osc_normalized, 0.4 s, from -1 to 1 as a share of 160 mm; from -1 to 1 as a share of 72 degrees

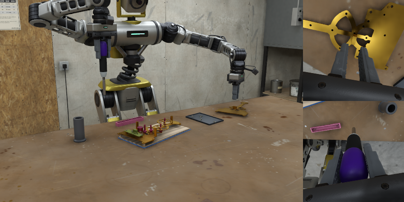R 391 -286 312, 0 0 -100, 26 -97 0, 34. L 417 391 68, 1 -2 -100, 50 -86 2, 19. Base. Camera 1567 -702 450, -85 46 -25, 47 88 -1

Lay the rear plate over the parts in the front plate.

[0.000, 0.000, 0.000, 0.000, 0.000, 0.000, 1.00, -0.001, -0.002, -0.143, 0.000, 0.000, 0.000, 0.67, 0.000, 0.000, 0.000]
